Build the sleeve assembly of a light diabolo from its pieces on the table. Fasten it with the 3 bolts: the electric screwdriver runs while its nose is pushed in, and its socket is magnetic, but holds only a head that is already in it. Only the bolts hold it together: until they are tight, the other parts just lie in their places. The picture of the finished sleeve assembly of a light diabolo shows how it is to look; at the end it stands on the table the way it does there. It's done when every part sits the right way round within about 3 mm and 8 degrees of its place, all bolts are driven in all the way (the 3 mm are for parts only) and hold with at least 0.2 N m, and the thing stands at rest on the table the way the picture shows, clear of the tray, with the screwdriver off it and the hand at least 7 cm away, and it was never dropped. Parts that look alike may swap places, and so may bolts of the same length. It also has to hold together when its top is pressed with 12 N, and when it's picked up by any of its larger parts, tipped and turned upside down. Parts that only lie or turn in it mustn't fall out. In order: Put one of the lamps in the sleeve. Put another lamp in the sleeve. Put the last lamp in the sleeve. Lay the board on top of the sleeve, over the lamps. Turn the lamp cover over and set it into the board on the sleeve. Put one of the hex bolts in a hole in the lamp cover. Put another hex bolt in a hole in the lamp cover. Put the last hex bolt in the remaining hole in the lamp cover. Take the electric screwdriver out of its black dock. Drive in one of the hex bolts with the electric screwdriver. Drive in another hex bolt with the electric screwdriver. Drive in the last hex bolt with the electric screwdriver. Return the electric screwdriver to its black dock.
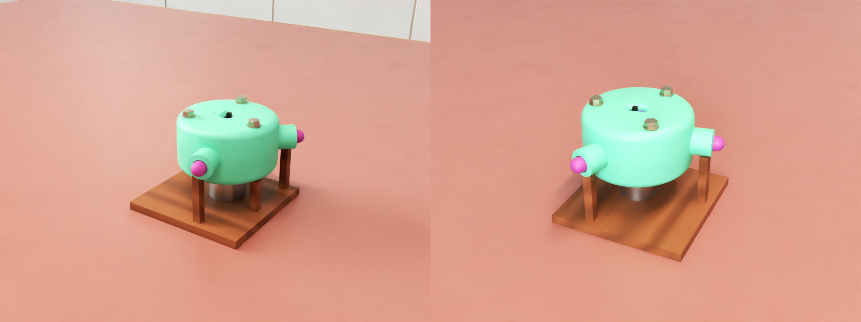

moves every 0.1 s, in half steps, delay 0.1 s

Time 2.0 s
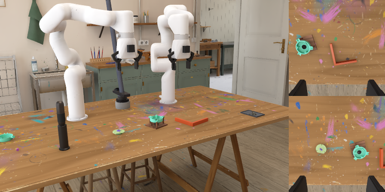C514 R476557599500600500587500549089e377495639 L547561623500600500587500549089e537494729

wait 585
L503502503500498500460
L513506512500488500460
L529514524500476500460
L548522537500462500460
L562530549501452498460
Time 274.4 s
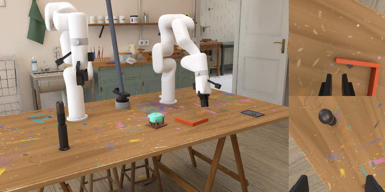C514 R430561540500600500496500600086e389494639 L586612624507594467432480429016e541494713

L617496535489526487500
L610498531489528487500
L616500532488526484500
L613502534488526482500
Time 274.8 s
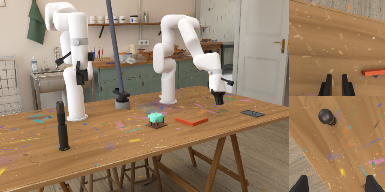C514 R430561540500600500496500600086e389494639 L607612630508591460420481442016e546495711

L611500533490526483500
L617498535490524483500
L615498534490524483500
L611500535490524483500
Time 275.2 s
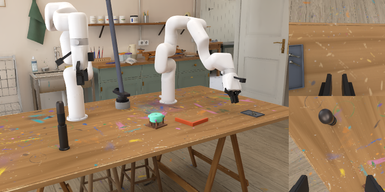C514 R430561540500600500496500600086e389494639 L630612637510586451410487459016e556498708

L611500535488522482500e565524505
L605514534490520483500
L586528529491516485500
L554542516494512490500
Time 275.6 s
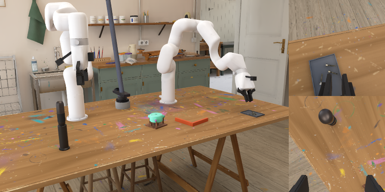C514 R430561540500600500496500600086e389494639 L653613644512581443403496474016e569503708

L527548513
L505548503
L499540502
L498522501
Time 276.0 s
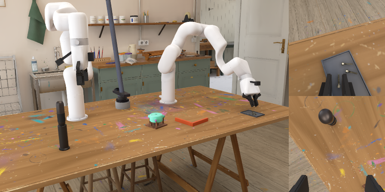C514 R430561540500600500496500600086e389494639 L660623647512579440402500480016e579509707

hold
L500498500
L499502502500500500500
hold
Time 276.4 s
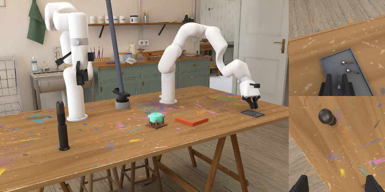C514 R430561540500600500496500600086e389494639 L660624647512579440402500480016e580509707

hold
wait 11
L498504499
L496512499
L494522498
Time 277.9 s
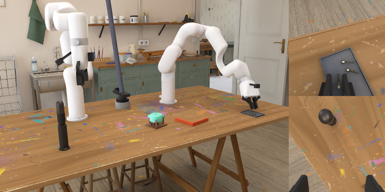C514 R430561540500600500496500600086e389494639 L660625647513579440402500480016e580509707

L496522499
L499514498
L501506498
hold
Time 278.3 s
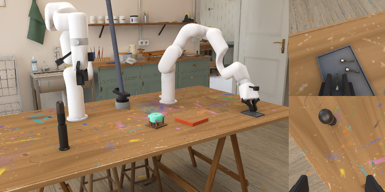C514 R430561540500600500496500600086e389494639 L659628647513579440402500480016e582511707

hold
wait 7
L498504499499500502491
hold
hold
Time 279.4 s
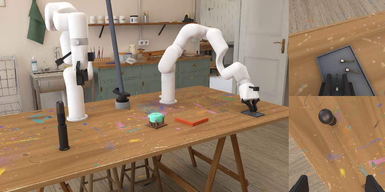C514 R430561540500600500496500600086e389494639 L659629647512579440402500480015e582511707

hold
hold
L502500499498500499497
hold
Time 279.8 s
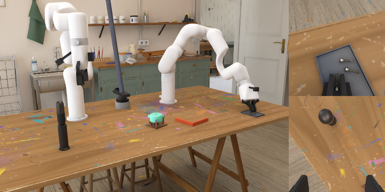C514 R430561540500600500496500600086e389494639 L659629647512579440402499480009e582511707

L500500500500500500500
hold
hold
hold
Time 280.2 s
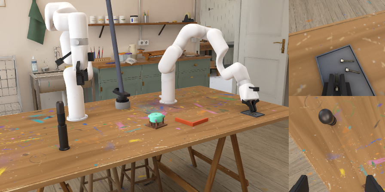C514 R430561540500600500496500600086e389494639 L659629647512579440402499480009e582511707

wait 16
L500496500
L500478500
L498458499
L494440500499500502500
L484438500498496506500
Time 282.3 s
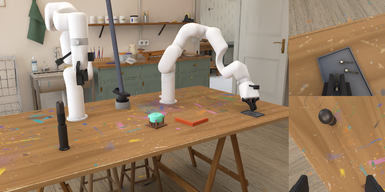C514 R430561540500600500496500600086e389494639 L659624646512579439402499480009e578508708

L463440492498484516500
L431456478497476526500
L404470471495468536500
L395484475493462542500
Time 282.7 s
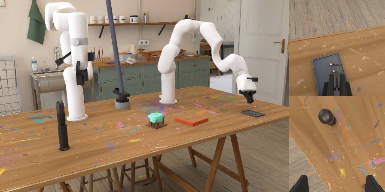C514 R430561540500600500496500600086e389494639 L651614645510579439405489471009e569503709

L387492474495458544500
L384492470495458544500
L386492470497460545500
L386492470497460545500
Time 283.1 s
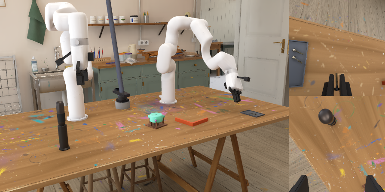C514 R430561540500600500496500600086e389494638 L629611639504578438424462447009e556497711

L386496468499460545500
L387502473500460546500
L385500472500460546500
L386494470501460544500
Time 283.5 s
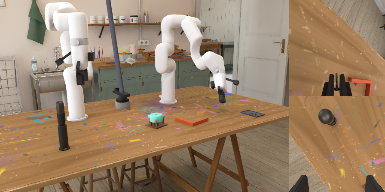C514 R430561540500600500496500600086e389494638 L605610633497578437459442430009e545495714

L383492473503460544500
L384492476502460546500
L387492474503462544500
L389496473505462545500
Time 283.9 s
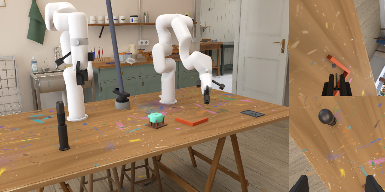C514 R430561540500600500496500600086e389494638 L582608628491576436500436423009e535494718

L385494472505462545500
L385492474507462545500
L383490472507462545500
L382490469507462545500
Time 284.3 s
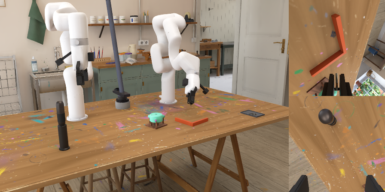C514 R430561540500600500496500600086e389494638 L558607622484575436540446427009e528494723

L384496470509462544500
L382498467511464546500
L386498468511464546500
L391496467511464544500
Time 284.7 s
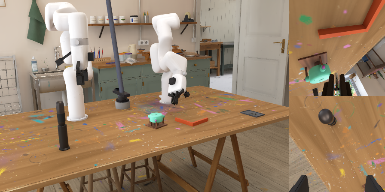C514 R430561540500600500496500600086e389494639 L532606615477573435576472442009e528494721

L406504471511470538500
L428518481508476531500
L457530489506486518500
L481532495502494507500
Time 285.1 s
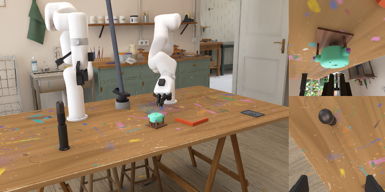C514 R430561540500600500496500600086e389494639 L515607611473571435590495457009e531494714

L496524499501498502500
hold
hold
hold
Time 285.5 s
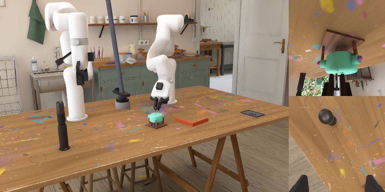C514 R430561540500600500496500600086e389494639 L513611610472570435591499459009e535495708

hold
hold
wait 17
L500500500500498500500
L502502501498498499500
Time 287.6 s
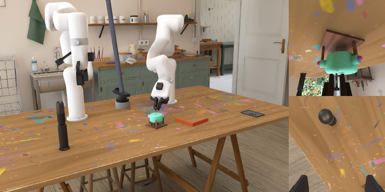C514 R430561540500600500496500600086e389494639 L513611610472571435591499459009e535495708

L502504501498498499500
L502506501
hold
hold
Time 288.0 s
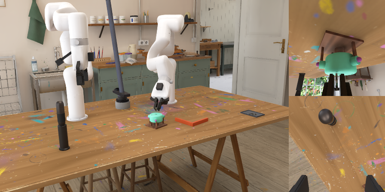C514 R430561540500600500496500600086e389494639 L513612610473570434592498460009e535495707

hold
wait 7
L502500501501500498500
L500502500
hold
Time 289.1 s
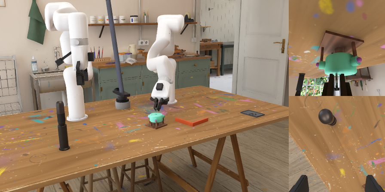C514 R430561540500600500496500600086e389494639 L513612610473570434592498460009e535495707

hold
L500502500
L500504500
hold
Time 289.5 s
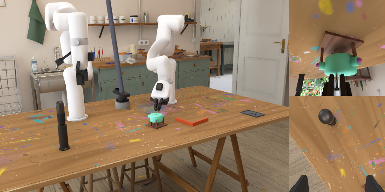C514 R430561540500600500496500600086e389494639 L513612610474570434592497460009e536495707

L501504498
L501506498
L501508498
L501508498
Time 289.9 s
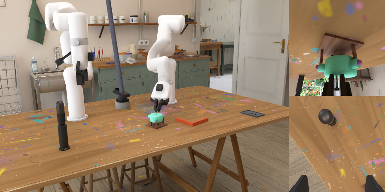C514 R430561540500600500496500600086e389494639 L513614610474571434592497460009e536496705

L501508498
L500506500
L500502500500500500506
hold
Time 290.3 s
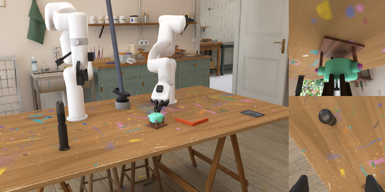C514 R430561540500600500496500600086e389494639 L513615610474571434592497460009e537496704

hold
hold
hold
hold
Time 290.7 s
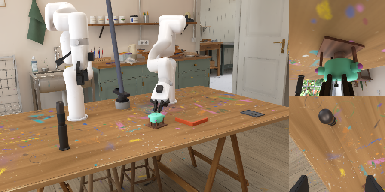C514 R430561540500600500496500600086e389494639 L513615610474571434592497460015e537496704

hold
hold
hold
hold
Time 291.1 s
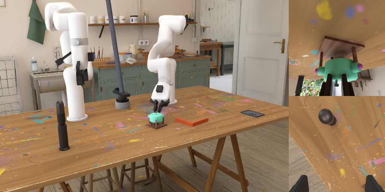C514 R430561540500600500496500600086e389494639 L513615610474571434592497460015e537496704

hold
hold
hold
hold
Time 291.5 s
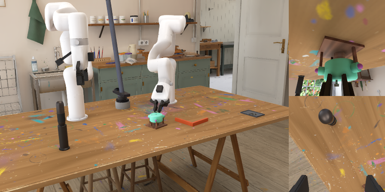C514 R430561540500600500496500600086e389494639 L513615610474571434592497460015e537496704

hold
hold
hold
hold
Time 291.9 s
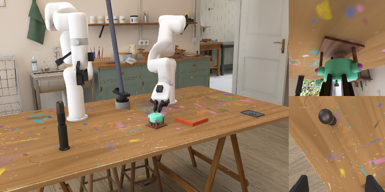C514 R430561540500600500496500600086e389494639 L513615610474571434592497460015e537496704

hold
hold
hold
hold
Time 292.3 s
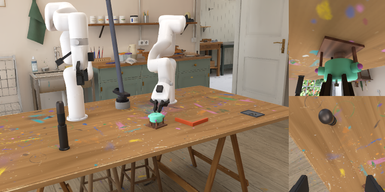C514 R430561540500600500496500600086e389494639 L513615610474571434592497460015e537496704

hold
hold
hold
hold
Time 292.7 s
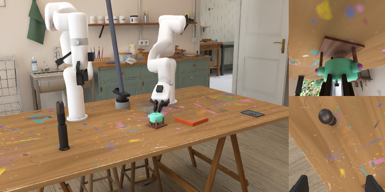C514 R430561540500600500496500600086e389494639 L513615610474571434592497460015e537496704

hold
hold
hold
hold
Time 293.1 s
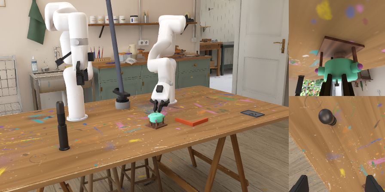C514 R430561540500600500496500600086e389494639 L513615610474571434592497460015e537496704

hold
hold
hold
hold
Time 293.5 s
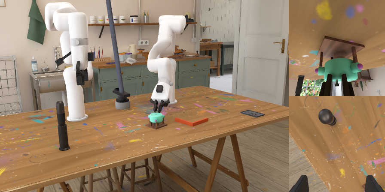C514 R430561540500600500496500600086e389494639 L513615610474571434592497460015e537496704

hold
hold
hold
hold
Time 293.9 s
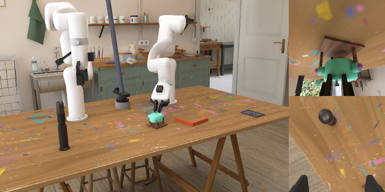C514 R430561540500600500496500600086e389494639 L513615610474571434592497460015e537496704

hold
hold
hold
hold
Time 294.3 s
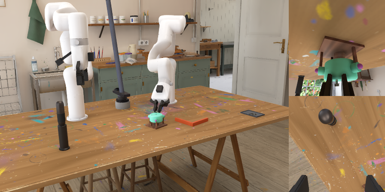C514 R430561540500600500496500600086e389494639 L513615610474571434592497460015e537496704

hold
hold
hold
hold
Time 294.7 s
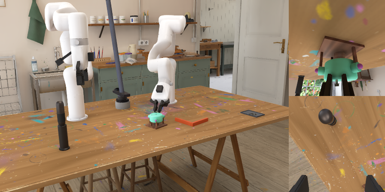C514 R430561540500600500496500600086e389494639 L513615610474571434592497460015e537496704

hold
hold
hold
hold
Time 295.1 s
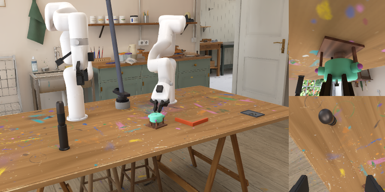C514 R430561540500600500496500600086e389494639 L513615610474571434592497460015e537496704

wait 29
L500500500500500500497
L504486501500502500507
L512468503499506496500
L530464506496518484500
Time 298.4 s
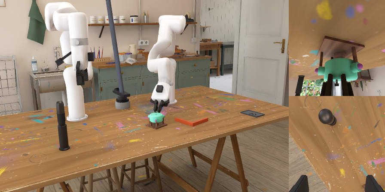C514 R430561540500600500496500600086e389494639 L513615610473571434592497460011e537496705

L551476511495534472500
L571488514493546463500
L578496518492552461500
L584500520492556461500
